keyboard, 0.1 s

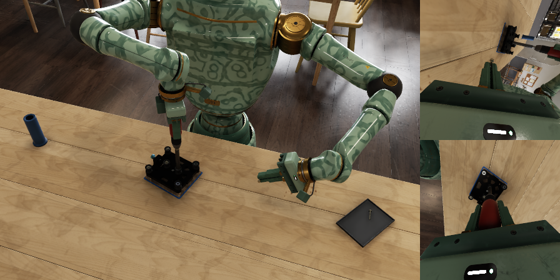R -84 700 741, 0 100 0, 21 0 -98, 34. L 170 833 683, -80 54 26, -48 -84 26, 3. Base. Camera 917, 1 71 71, 100 -2 0

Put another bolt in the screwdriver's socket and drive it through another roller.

R> f1 x34 L> a11 r1 w2 k5 e3 j4 x2
